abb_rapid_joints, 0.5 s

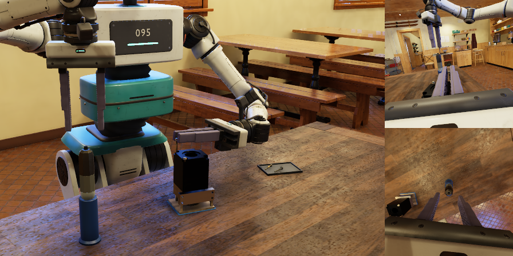R joints 108 50 -91 81 -81 104 -124, 511 -332 1024, 0 0 -100, -42 -91 0, 52. L joints 31 30 -48 91 -43 50 -91, 442 -56 934, 0 -100 9, -100 0 2, 8. Torso joints 320. Base. Camera 1440 -697 1311, -79 54 -29, 56 83 2
T_ROB_R: MoveAbsJ [107.5,50.3,-91.2,81.0,-80.9,103.8,-123.7], vmax, fine, tool0;
T_ROB_R: g_MoveTo 52.3;
T_ROB_L: MoveAbsJ [30.9,30.1,-47.6,90.5,-42.6,49.8,-90.8], vmax, fine, tool0;
T_ROB_L: g_MoveTo 8.4;
Set_torso [320.0];
Set_base [0.0,0.0,0.0];

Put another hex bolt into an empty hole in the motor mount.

T_ROB_L: MoveAbsJ [30.6,29.8,-47.6,89.9,-42.6,50.1,-91.5], vmax, fine, tool0;
T_ROB_L: g_MoveTo 0.4;
